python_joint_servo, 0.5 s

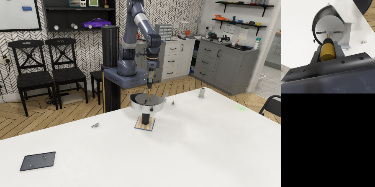R joints 19 26 87 0 67 -66, 465 -144 336, -1 -1 -100, -74 68 0, 36. Torso joints 585. Base. Camera 1184 -895 776, -64 61 -46, 67 74 5
arm.servo_j([0.337, 0.460, 1.518, -0.006, 1.173, -1.160])
arm.gripper.move(0.036)
torso.move(0.585)
base.move(0.000, 0.000, 0.000)

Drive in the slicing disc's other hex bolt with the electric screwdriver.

arm.servo_j([0.338, 0.470, 1.523, -0.006, 1.158, -1.160])
arm.gripper.move(0.000)
